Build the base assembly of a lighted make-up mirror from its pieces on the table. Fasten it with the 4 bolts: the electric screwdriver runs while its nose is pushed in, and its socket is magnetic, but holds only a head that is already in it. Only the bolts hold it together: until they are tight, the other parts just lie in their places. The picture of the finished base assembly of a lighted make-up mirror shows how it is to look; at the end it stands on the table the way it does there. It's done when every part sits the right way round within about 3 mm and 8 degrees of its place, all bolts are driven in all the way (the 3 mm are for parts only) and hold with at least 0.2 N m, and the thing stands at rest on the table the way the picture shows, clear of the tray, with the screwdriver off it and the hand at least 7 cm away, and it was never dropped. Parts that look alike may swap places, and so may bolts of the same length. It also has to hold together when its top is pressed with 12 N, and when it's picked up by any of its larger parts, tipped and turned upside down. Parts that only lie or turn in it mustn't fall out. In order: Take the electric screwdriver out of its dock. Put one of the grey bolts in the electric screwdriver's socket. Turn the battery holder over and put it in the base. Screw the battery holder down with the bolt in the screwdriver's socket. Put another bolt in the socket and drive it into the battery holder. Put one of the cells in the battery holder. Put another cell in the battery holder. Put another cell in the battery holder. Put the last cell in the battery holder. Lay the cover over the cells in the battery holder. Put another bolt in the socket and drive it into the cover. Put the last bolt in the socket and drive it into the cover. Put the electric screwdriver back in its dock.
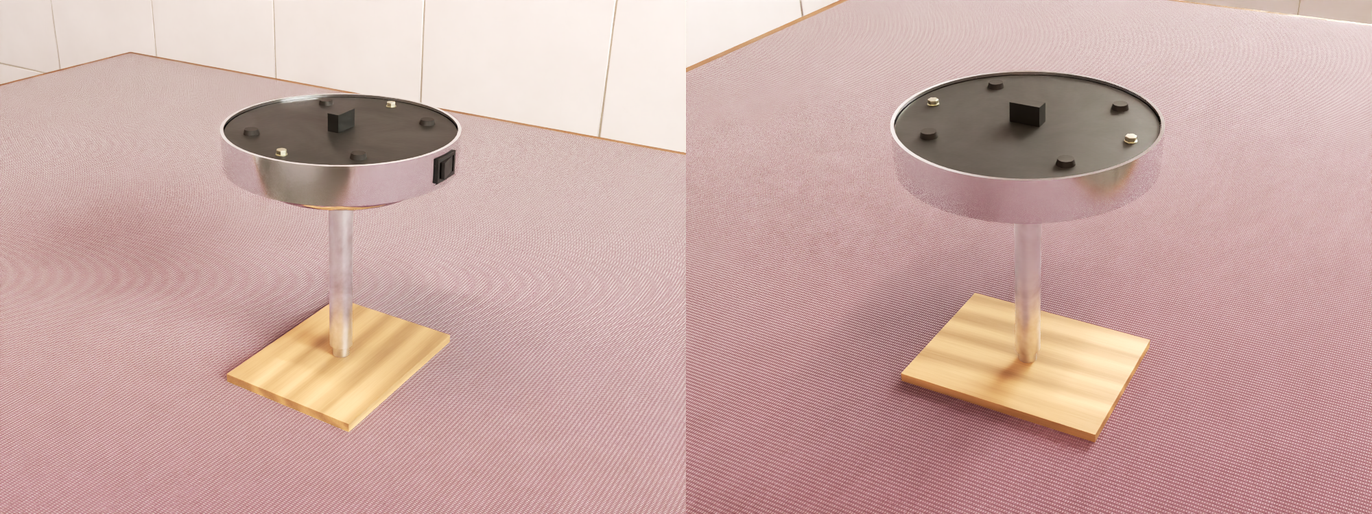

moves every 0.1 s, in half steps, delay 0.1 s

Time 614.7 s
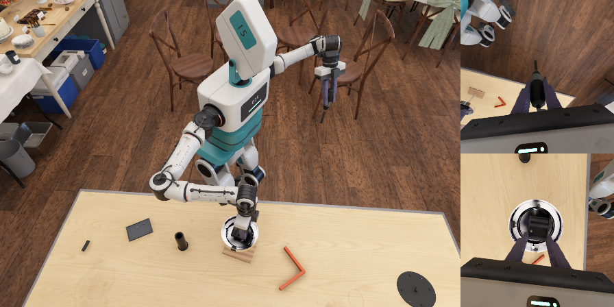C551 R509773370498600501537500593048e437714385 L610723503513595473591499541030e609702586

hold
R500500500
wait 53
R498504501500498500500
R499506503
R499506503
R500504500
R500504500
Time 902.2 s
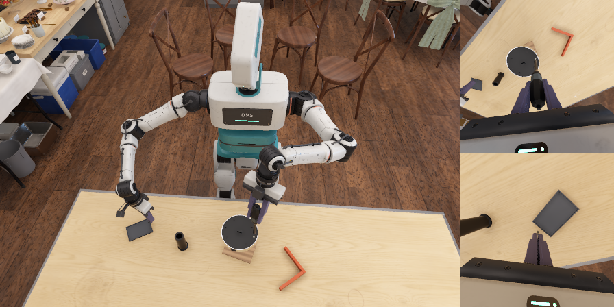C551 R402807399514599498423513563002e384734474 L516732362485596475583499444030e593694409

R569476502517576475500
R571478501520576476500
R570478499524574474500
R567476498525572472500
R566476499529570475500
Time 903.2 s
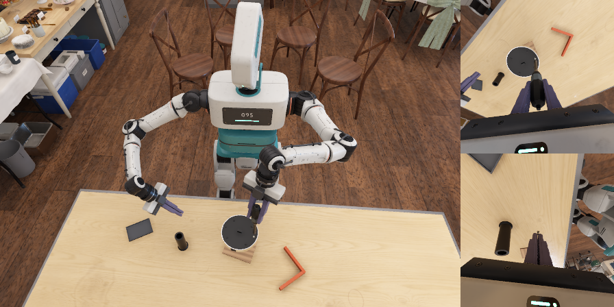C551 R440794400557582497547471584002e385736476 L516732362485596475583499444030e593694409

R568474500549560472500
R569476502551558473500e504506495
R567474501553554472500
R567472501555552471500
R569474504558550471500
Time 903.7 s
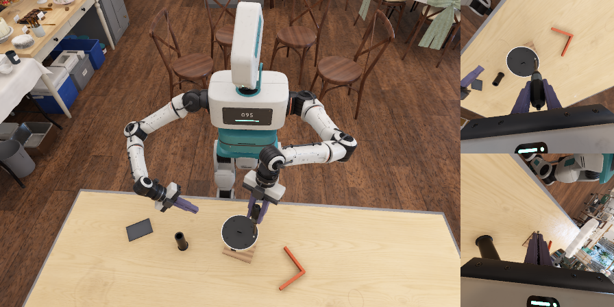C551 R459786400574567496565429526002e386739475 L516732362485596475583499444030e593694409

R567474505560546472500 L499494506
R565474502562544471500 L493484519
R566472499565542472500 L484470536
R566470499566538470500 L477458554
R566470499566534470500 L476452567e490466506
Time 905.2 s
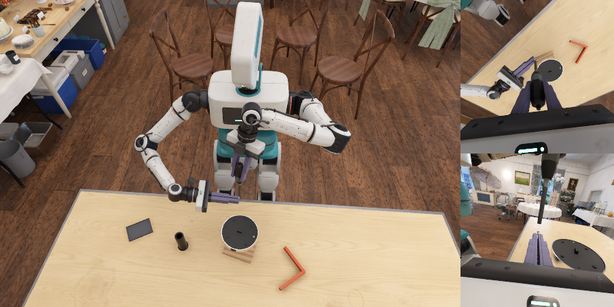C551 R504766399599513493493501400002e396752468 L502721399485596475583498444030e585684411

hold
R500500500
L500498500
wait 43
L500506500
L500518500
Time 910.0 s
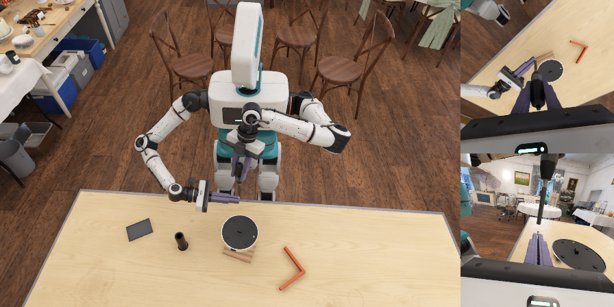C551 R504766400599513493493500400002e396752468 L502721399485596475583499444030e585684410

L500524500e509508499
L502520499
R500498500 L502510499
L499504498
L499504498
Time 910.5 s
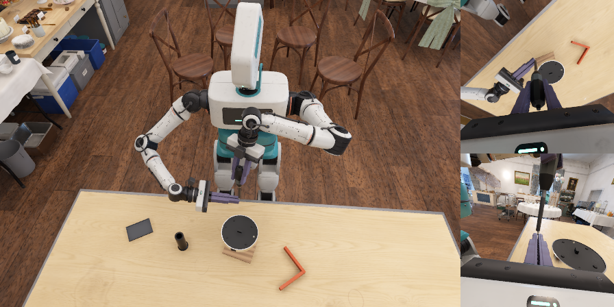C551 R504767400599513493493500400002e396752468 L503726399485596475583499444030e586686410

R501498502501500497500 L499506498
R500496500500500496500 L500506500
R500494500500500496500 L498506501
R498494501500500496500 L498508501
R499496503500500496496 L500510500
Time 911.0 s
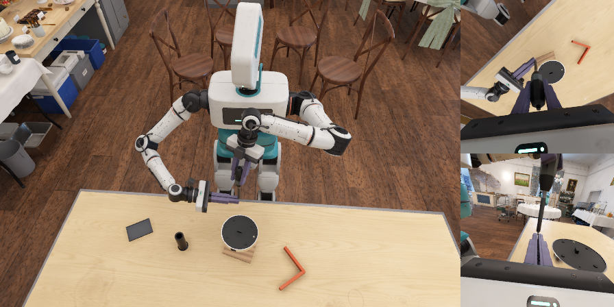C551 R504767400599512493493501400002e396753468 L502727399484595475583499444030e586686410

R500496500500500496500
L502508499
R500494500501500497508 L502510499
L503510501
R499496503499500498508 L503510501
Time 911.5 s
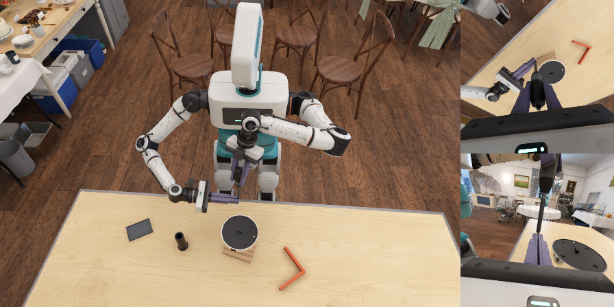C551 R504767400599510493493501400001e396753468 L502728398484596475583499444030e586687410

L502512499
L502512499
R500494500 L502512499
R503494501498500489500e506508501
R503494501498500478500
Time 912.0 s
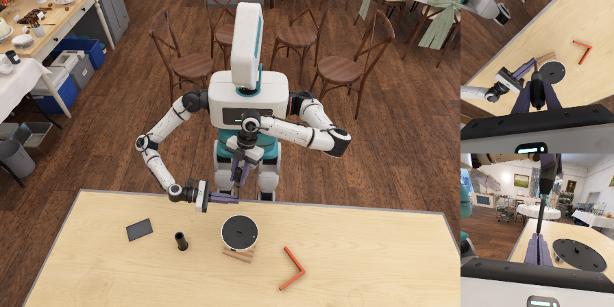C551 R504767400599510492492500400002e396753469 L502728398484596475583500444030e586687410

R503494501499500475500 L502508499
L503504498
L503500498
L502498499
L502500499
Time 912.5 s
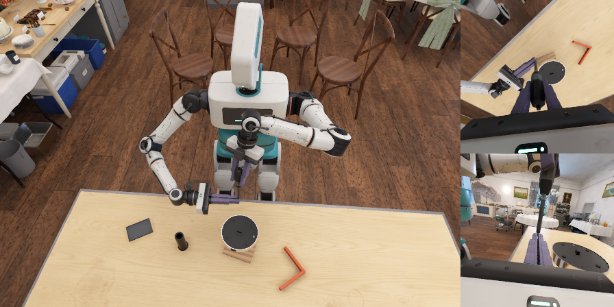C551 R504767400600498492492500400002e399758470 L502728398484596476583500444030e586687410

hold
hold
L502504499
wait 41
L502498499
L502490499
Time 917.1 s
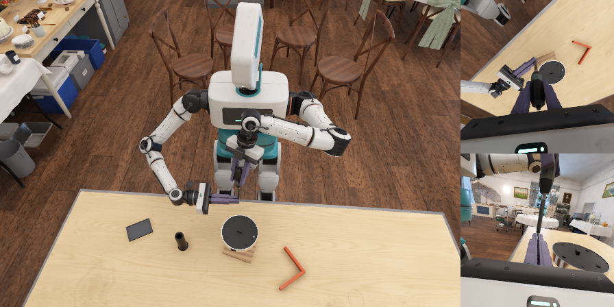C551 R504767400600498492492501400002e399758470 L502727398484596476583499444030e586687410

L501494497
L501502497
L502506499
L502506499
L502506499
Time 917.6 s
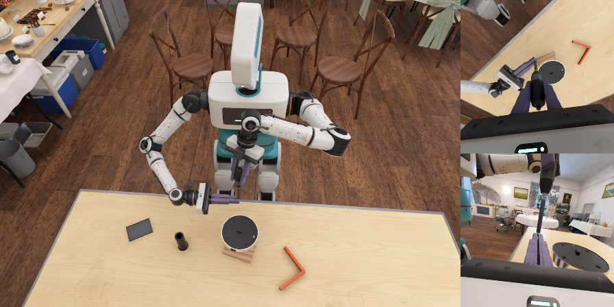C551 R504767400600498492492501400002e399758470 L502727398484596476583500444030e586687410

R498498501500500504500 L502506499
R498496501500500507500 L502508499
R499496503500498507500 L502508499
R499496503500498504500 L500508500
R498496501500500504500 L501510502
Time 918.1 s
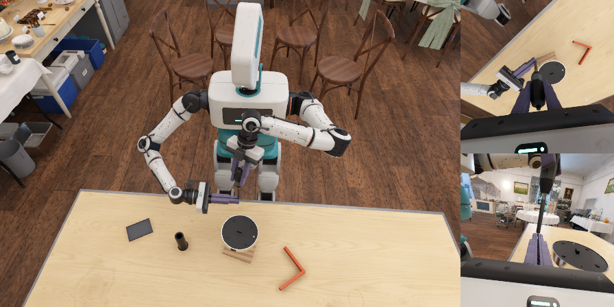C551 R504767400600504492492501400002e398756469 L502728398484596476583500444030e586687410

R498494501499500503500 L503510501
L504510500499502498500
L503512498
R500494500 L502514499
L500514500
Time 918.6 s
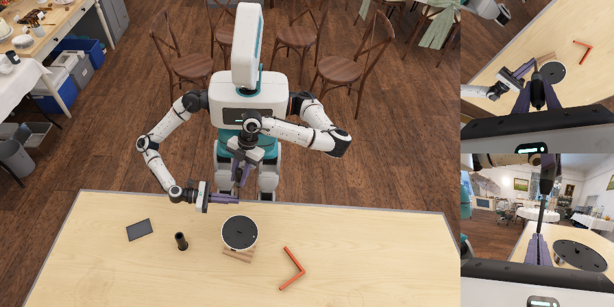C551 R504767400599507492492501400002e397754469 L502729398483596476583500444030e586688410

L500514500
R501492502500500488500 L502514499
R503490501499500479500
R503490501498498482500 L503510501
L503506501
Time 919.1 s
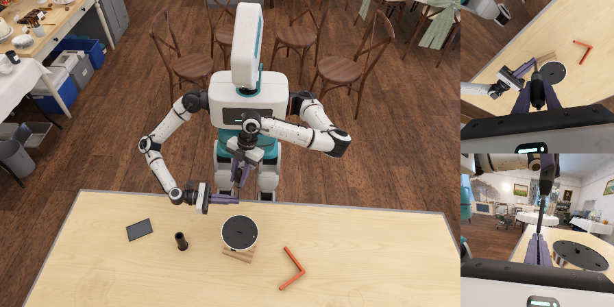C551 R504767400600499492492501400002e399757470 L502729398483596476582500443030e586688409

R501492502500500496500 L502502499
L502500499
L502502499
hold
hold
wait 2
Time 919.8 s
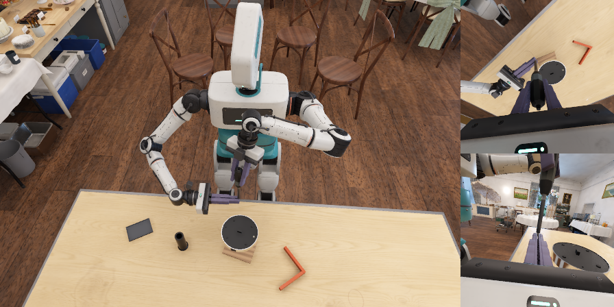C551 R504767400600497492492501400002e400758470 L502728398484596476582500443030e586687410

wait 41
L502500499
L501492497
hold
L500502500
L502506499
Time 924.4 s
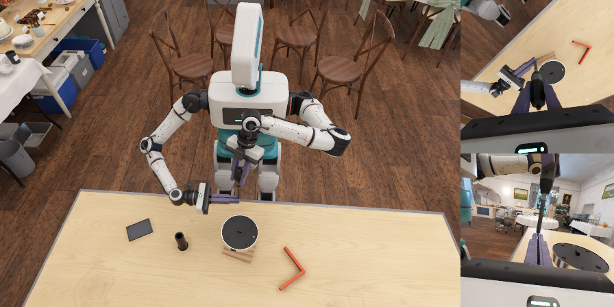C551 R504766400600497492492501400002e400758470 L502727398484596476583500443030e586687410

L502508499
R500498500500500504500 L502508499
R497496499501500509500 L502508499
R497496499499500510500 L502508499
R497496499499498510500
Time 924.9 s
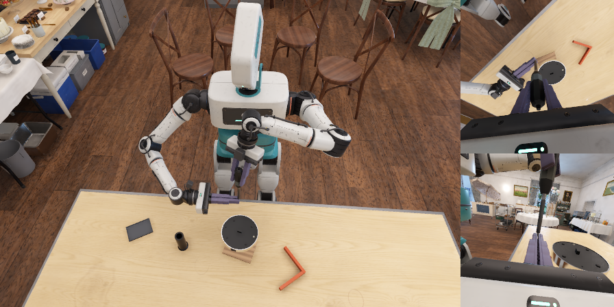C551 R504767400600501492492501400002e398756470 L502728398484596476583500443030e586688410

R500494500501498509500 L503508501
R500494500501500509500 L503510501
R498496501500500507500
L501510502
L501512502
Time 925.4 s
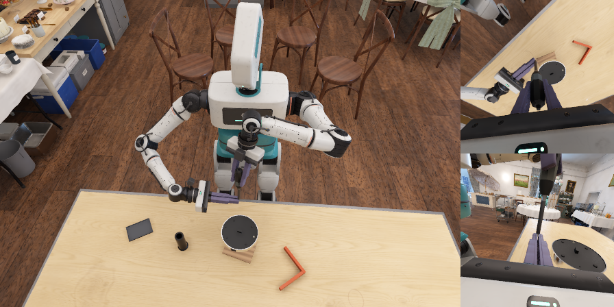C551 R504767400599511492492501400002e396752468 L502728398484596476583500444030e586688410

L500512500
L500512500
R503494501
R504494500499500484490 L497510502
R504494500498500471500 L498510504
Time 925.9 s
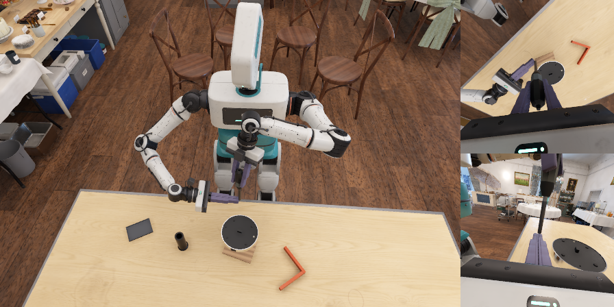C551 R503767400599512493493500400000e395752468 L502729398485595474583498444030e586688409

R500500500501500509500 L501498502500500500500
R497500499
hold
hold
hold
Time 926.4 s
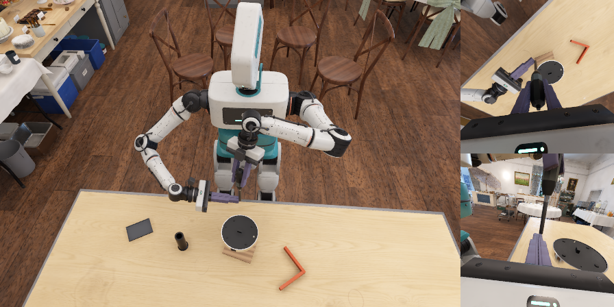C551 R504767400599513493493501400000e395752468 L503729398485595473583497444030e586688410

hold
hold
L497502502
L495502503
L496500505
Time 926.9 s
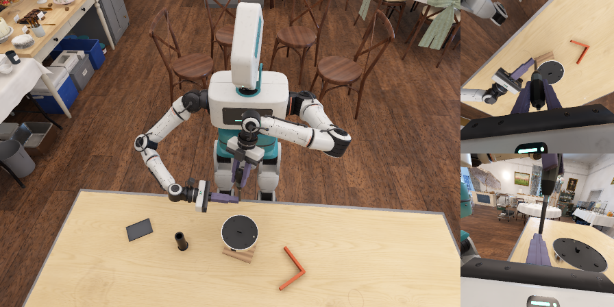C551 R503767400599512493493501400000e395752468 L503729398485595473583497444030e586688410

L496500505
hold
hold
hold
hold
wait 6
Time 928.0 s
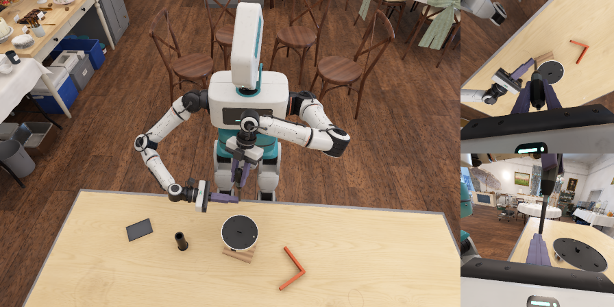C551 R503767400599512493493501400000e395752468 L502729398486595473583496444030e585687410

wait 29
R502498499500500500514
hold
hold
hold
hold
hold
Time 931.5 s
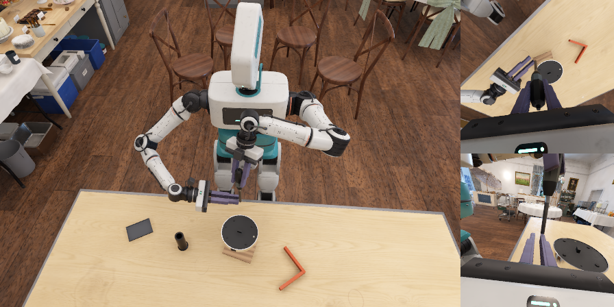C551 R503767400599513494494501400013e395752468 L502729398487595471583495444030e585687410

L497498507
L496490505
L497482499
L497476499
R492500503 L500474500
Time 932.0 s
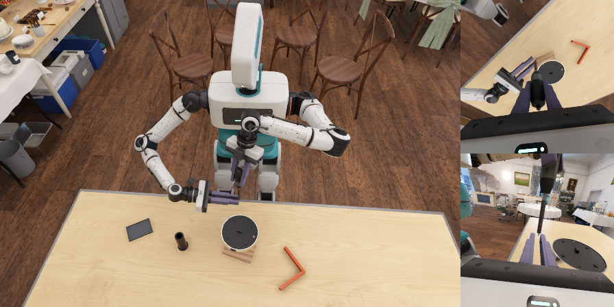C551 R504767400599512493493501400014e396752468 L502727398485596475583498444030e585687410

R479494504499500498500 L500476500
R464490503 L501480502
R459486502499500498500
R462486500
R471490502
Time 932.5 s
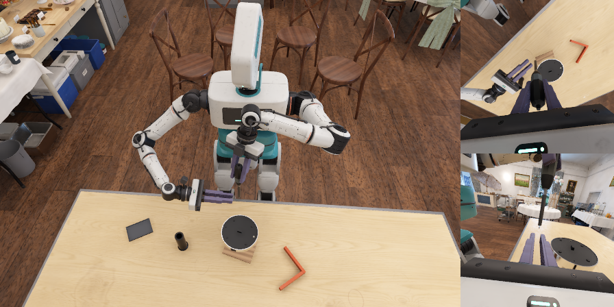C551 R496764400599511493493500400014e393750471 L502723398485595474583498444030e585685410

R480492503
L500498500
hold
hold
R500500500
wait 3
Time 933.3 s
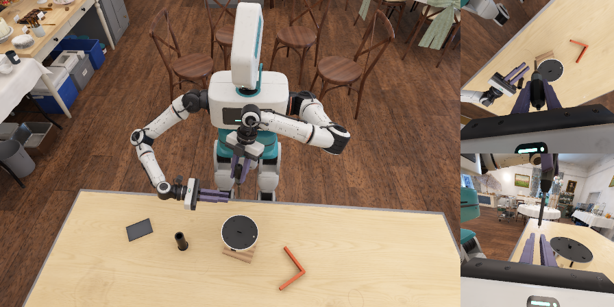C551 R492763401599511493493500400014e391748472 L502723398485595474583498444030e585685410

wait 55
L493502488
L483508468
L471518445
L462524427
L460526424500500500500
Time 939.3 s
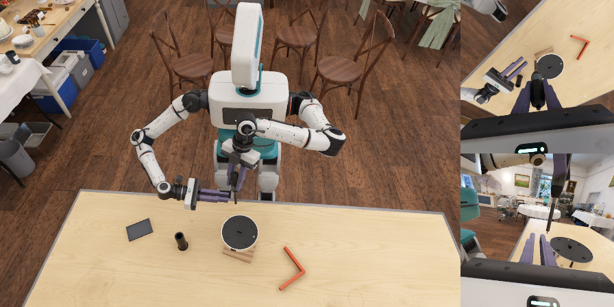C551 R492763401599511493493500400014e391748472 L497726390485596475583498444030e581686409

L463526429
L470522441
L476518458
L485518476
L491520489501500502500
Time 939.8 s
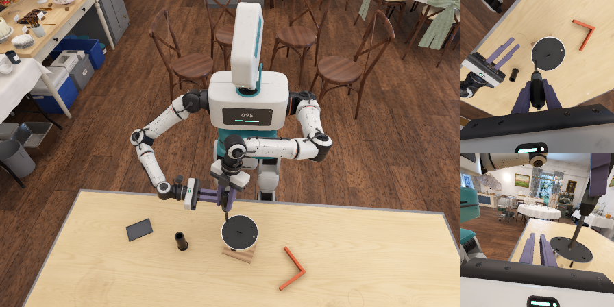C551 R492763401599511493493500400014e391748472 L489733374485596475583498444030e571691408

L496514498
L500504500500500500500e501496502
L500498500
hold
hold
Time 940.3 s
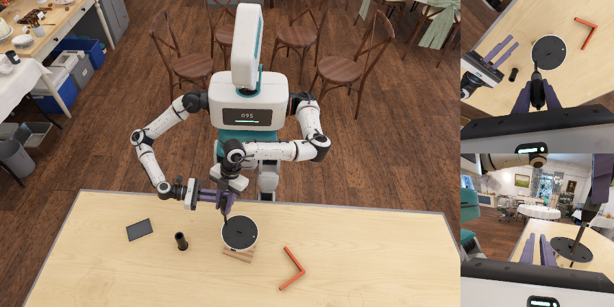C551 R492763401599511493493500400014e391748472 L488735373485596475583499444030e570692408

hold
hold
hold
hold
hold
hold
hold
hold
hold
R500500500
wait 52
L499502498
L498504497
L500506496
L501508497
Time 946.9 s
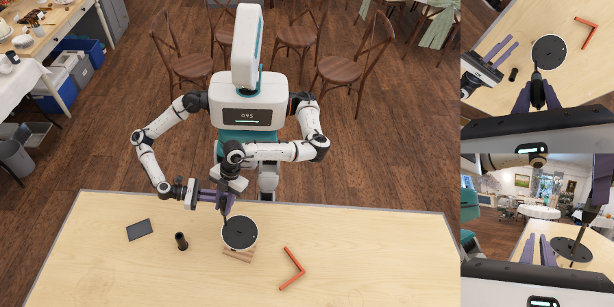C551 R492763401599511493493500400014e391748472 L488736372485596475583499444030e570692408

L501506497
L502504499
L500504500
L500506500
L500506500
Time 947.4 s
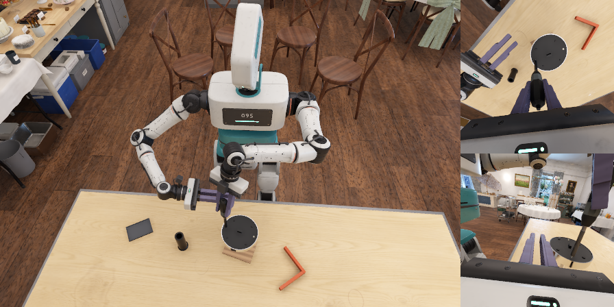C551 R492763401599511493493500400014e391748472 L488738372485596475583499444030e570693408

L500510500
hold
hold
hold
hold
